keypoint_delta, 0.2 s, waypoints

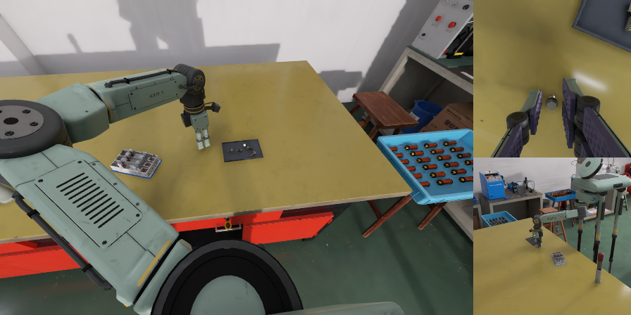R -132 508 497, 0 100 1, 50 1 -87, 22. Base. Camera 543, 0 77 63, 100 0 0

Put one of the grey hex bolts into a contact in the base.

R500500500507500487492499513 B500500500
